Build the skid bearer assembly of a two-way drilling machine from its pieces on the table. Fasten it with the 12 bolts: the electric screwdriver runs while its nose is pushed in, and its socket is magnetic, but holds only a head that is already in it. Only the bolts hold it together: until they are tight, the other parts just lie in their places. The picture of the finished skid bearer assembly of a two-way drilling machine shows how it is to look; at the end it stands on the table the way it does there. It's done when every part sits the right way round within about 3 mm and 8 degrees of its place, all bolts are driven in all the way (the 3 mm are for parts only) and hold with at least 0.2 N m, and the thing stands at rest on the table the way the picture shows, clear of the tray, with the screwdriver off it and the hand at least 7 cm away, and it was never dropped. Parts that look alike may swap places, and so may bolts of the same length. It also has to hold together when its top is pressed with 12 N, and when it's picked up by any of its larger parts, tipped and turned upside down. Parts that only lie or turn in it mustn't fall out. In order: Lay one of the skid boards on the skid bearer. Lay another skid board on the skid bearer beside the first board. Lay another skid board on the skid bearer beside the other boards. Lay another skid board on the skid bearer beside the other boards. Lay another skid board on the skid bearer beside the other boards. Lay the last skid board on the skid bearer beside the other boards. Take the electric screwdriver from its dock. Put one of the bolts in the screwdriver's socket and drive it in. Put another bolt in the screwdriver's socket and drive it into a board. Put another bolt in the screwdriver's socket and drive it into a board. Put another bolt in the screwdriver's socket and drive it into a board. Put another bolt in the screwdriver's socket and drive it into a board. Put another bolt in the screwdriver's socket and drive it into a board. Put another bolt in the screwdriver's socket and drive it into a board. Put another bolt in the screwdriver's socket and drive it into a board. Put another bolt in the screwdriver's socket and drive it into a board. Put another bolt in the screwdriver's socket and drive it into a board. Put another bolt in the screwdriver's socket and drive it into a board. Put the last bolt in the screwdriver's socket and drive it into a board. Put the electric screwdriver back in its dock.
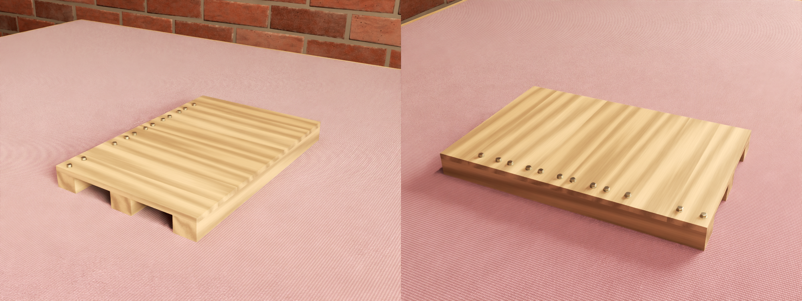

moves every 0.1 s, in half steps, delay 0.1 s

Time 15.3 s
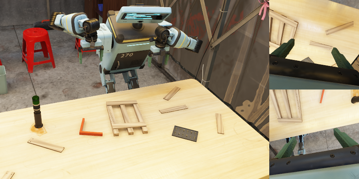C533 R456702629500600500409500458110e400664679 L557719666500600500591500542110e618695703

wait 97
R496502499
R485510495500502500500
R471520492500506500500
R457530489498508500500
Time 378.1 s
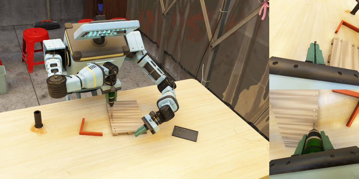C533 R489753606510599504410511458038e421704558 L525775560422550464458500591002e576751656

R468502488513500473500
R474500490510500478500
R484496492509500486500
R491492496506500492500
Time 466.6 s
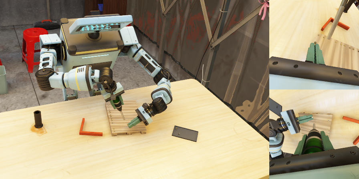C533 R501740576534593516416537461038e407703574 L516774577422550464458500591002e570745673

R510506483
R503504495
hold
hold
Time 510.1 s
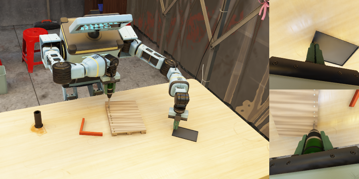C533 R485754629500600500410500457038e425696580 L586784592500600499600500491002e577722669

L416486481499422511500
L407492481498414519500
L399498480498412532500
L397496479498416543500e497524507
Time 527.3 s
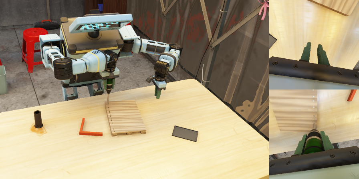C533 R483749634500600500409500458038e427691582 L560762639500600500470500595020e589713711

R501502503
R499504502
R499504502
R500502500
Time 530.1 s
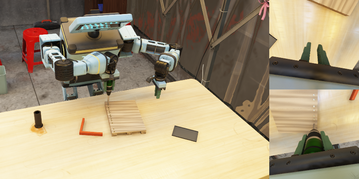C533 R483753635500600499409500458038e428693582 L560762639500600500470500595020e589713711

hold
R500508500
hold
hold
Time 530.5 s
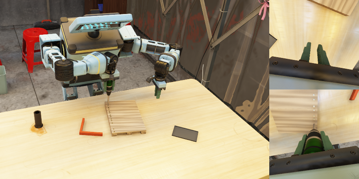C533 R483753635500600499409500458038e428693582 L560762639500600500470500595020e589713711

hold
hold
R499508502
hold
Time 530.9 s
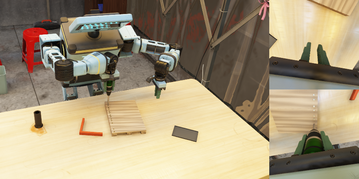C533 R483753635500600499409500458038e428693582 L560762639500600500470500595020e589713711

hold
hold
R500508500
hold
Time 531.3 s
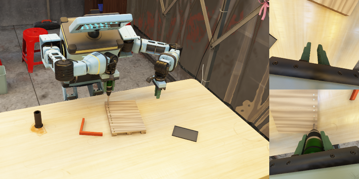C533 R483753635500600499409500458038e428693582 L560762639500600500470500595020e589713711

hold
hold
hold
R500508500
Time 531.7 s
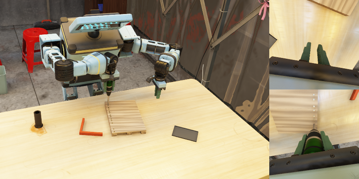C533 R483754635500600499409500458038e428693582 L560762639500600500470500595020e589713711

hold
hold
hold
hold
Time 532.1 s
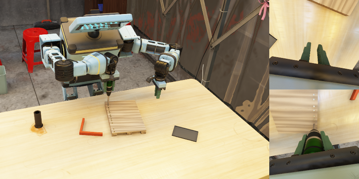C533 R483754635500600499409500458038e428693582 L560762639500600500470500595020e589713711

hold
hold
hold
hold
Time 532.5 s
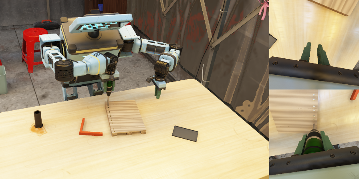C533 R483754635500600499409500458038e428693582 L560762639500600500470500595020e589713711

hold
hold
hold
hold
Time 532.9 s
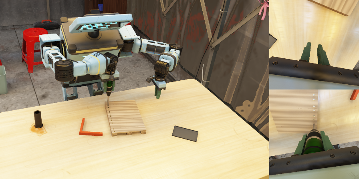C533 R483754635500600499409500458038e428693582 L560762639500600500470500595020e589713711

hold
hold
hold
hold
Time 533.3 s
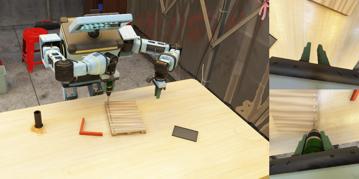C533 R483754635500600499409500458038e428693582 L560762639500600500470500595020e589713711

hold
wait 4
R500502500
R500500500
R496498498503500495500
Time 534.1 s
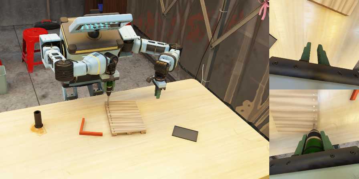C533 R483754635500600499409500458038e428693582 L560762639500600500470500595020e589713711

R487498494506500487500
R478498490512500479500
R473500487514500474500
R471502487513500471500
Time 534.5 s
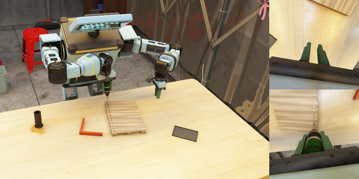C533 R480754633512599505410513458038e420695578 L560762639500600500470500595020e589713711

R470504488513500471500e401532476
R474502490513500477500 Le501496498
R481498493509500485500
R490492498506500492500
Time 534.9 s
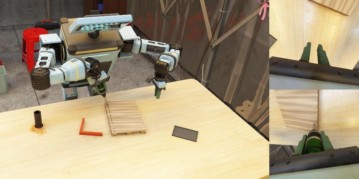C533 R474755630532594515415535460038e397703573 L560762639500600499470501595020e589712711

R497490501
hold
R501498498
hold
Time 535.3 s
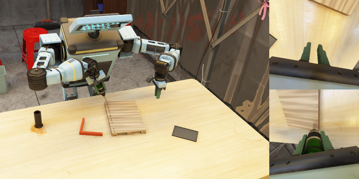C533 R474753631534593516416537461038e395703573 L560762639500600500470500595020e589712711

hold
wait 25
R500496500
R498490499
R498484499
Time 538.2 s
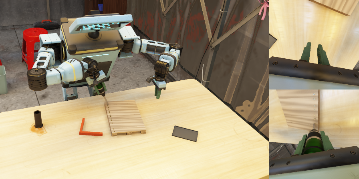C533 R474753631534593516416537461038e395703573 L560762639500600500470500595020e589712711

R490476493
R481468484497500501500
R465462475496500505500
R451460464497500507500
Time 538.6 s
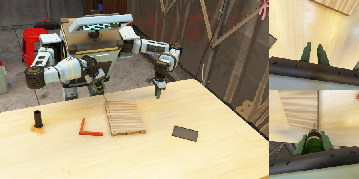C533 R471748628533593515415536461038e390699573 L560762639500600500470500595020e589712711

R435462454497500507500
R425466448496500509500e409478515
R421466443495500511500
R422464444495500511500
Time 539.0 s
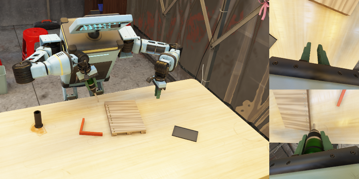C533 R458741619528595512414531460038e376696575 L560762639500600500470500595020e589713711

R422464444495500511500
R425466443495500511500e423490533
R425466443497500512500
R425466443495500511500
